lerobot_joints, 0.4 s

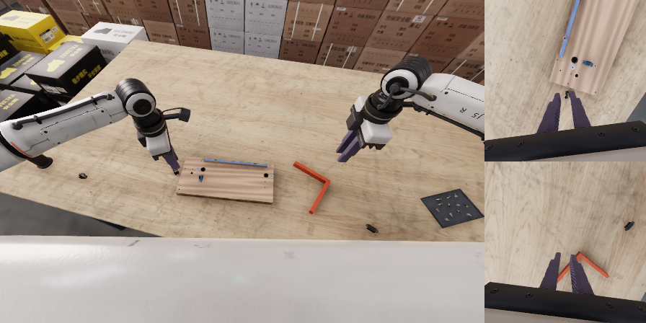R joints 67 56 -77 99 -103 86 -43, 461 -300 108, 0 1 -100, -100 9 0, 22. L joints 60 45 -75 99 68 -86 162, 453 226 63, 0 0 -100, -93 -36 0, 22. Torso joints 398. Base. Camera 138 1 591, 52 1 -85, 1 -100 0
{"right_j1.pos": 67.0, "right_j2.pos": 56.0, "right_j3.pos": -76.8, "right_j4.pos": 99.2, "right_j5.pos": -103.4, "right_j6.pos": 85.8, "right_j7.pos": -42.7, "right_grip.pos": 17, "left_j1.pos": 59.8, "left_j2.pos": 45.4, "left_j3.pos": -75.2, "left_j4.pos": 99.0, "left_j5.pos": 68.3, "left_j6.pos": -85.8, "left_j7.pos": 162.4, "left_grip.pos": 17, "t1.pos": 397.7, "forward.pos": 0.0, "left.pos": 0.0, "turn_left.pos": 0.0}

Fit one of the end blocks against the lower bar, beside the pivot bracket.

{"right_j1.pos": 66.9, "right_j2.pos": 55.9, "right_j3.pos": -76.9, "right_j4.pos": 99.1, "right_j5.pos": -103.5, "right_j6.pos": 85.8, "right_j7.pos": -42.7, "right_grip.pos": 17, "left_j1.pos": 57.6, "left_j2.pos": 47.8, "left_j3.pos": -76.2, "left_j4.pos": 99.1, "left_j5.pos": 67.2, "left_j6.pos": -82.7, "left_j7.pos": 167.9, "left_grip.pos": 17, "t1.pos": 399.0, "forward.pos": 0.0, "left.pos": 0.0, "turn_left.pos": 0.0}
